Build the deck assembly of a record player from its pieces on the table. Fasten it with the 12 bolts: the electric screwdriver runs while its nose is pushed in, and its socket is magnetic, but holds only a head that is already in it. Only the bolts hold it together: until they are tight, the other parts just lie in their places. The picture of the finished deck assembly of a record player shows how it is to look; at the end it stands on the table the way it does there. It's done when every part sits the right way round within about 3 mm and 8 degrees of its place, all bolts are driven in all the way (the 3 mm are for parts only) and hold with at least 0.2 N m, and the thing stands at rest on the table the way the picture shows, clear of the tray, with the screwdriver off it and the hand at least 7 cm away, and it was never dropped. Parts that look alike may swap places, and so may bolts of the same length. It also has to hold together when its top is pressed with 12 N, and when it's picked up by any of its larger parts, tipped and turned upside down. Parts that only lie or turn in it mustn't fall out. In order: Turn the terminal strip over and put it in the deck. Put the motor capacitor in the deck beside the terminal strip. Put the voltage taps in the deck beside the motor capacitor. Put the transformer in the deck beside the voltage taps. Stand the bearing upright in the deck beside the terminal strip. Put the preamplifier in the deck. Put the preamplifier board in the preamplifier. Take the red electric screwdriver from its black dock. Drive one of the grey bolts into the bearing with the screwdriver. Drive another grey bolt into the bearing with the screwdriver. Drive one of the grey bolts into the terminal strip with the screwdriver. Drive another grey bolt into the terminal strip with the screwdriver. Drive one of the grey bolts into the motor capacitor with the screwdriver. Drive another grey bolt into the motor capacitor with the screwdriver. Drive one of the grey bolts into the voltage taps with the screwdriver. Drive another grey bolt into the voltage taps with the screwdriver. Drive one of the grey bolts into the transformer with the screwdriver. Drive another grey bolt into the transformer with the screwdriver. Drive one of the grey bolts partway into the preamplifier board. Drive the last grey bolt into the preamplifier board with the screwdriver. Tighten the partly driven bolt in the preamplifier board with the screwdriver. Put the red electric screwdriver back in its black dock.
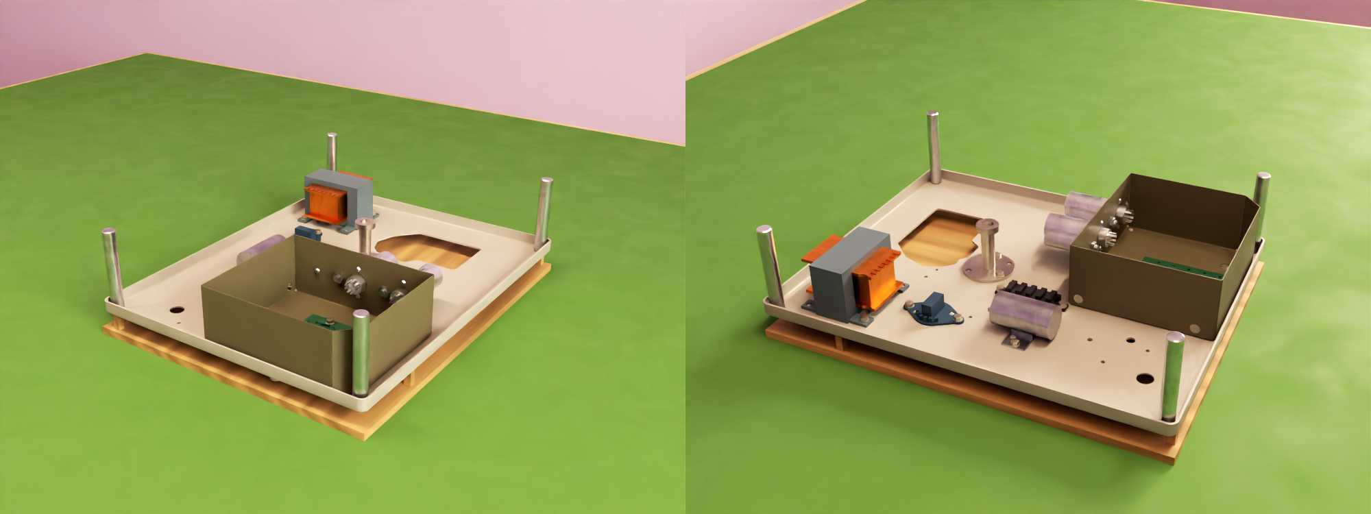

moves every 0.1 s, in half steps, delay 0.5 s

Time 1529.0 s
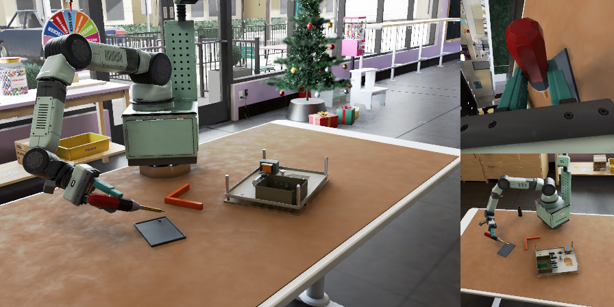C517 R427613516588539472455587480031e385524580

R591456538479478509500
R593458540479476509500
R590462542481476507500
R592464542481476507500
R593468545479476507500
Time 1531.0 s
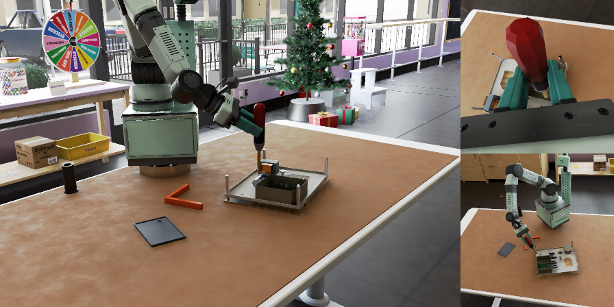C517 R521580561583554511496525403031e430487589

R509546521489482495500
R502532509495490496500
R499516502
hold
R498498499
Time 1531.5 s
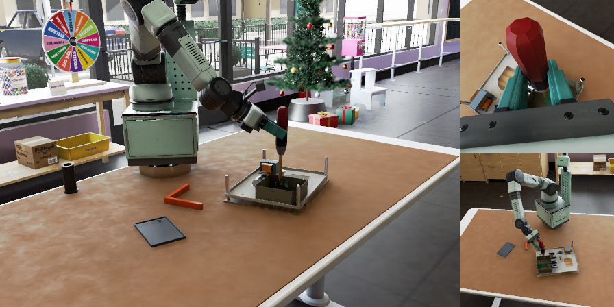C517 R536588574580555522522506403031e439495583

hold
hold
hold
hold
hold
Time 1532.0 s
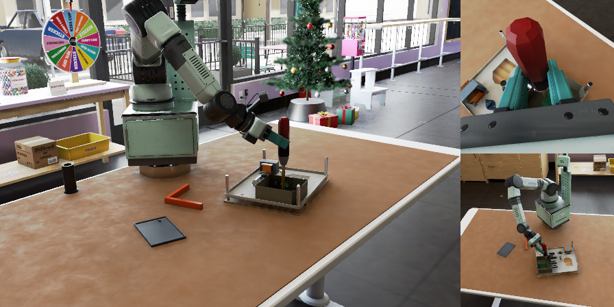C517 R537596577579555526531500405031e441502579

hold
hold
hold
hold
hold
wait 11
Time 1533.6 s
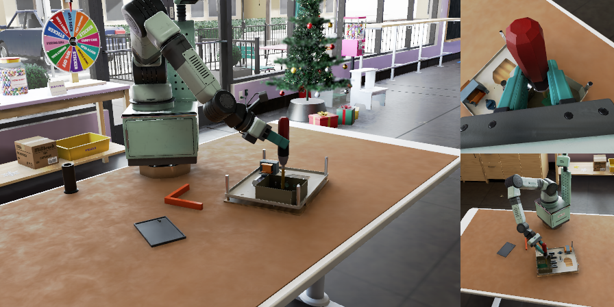C517 R537596577579555526531501405031e441502580

hold
hold
hold
hold
hold
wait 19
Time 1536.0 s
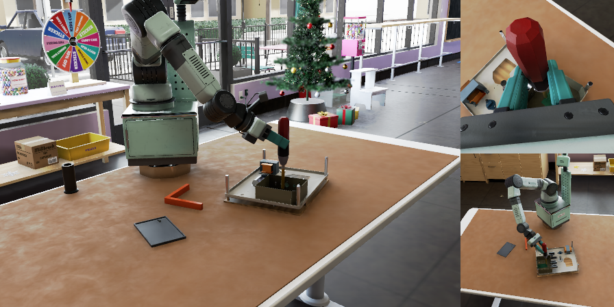C517 R537596577579555526531501405031e441502580

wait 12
R500500500
R499502502
R499504502
R499506502
R500508500
R501510498498500499500
R500498500500500500500
hold
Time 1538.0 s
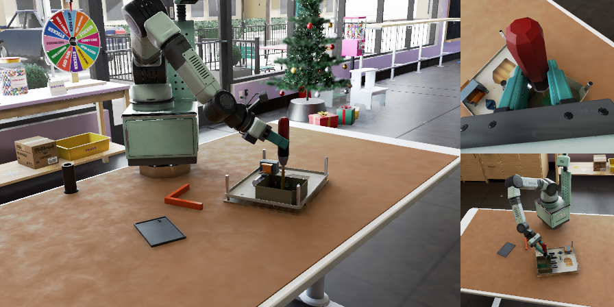C517 R537596577579555526531500405031e441502579

hold
R500500500
hold
hold
hold
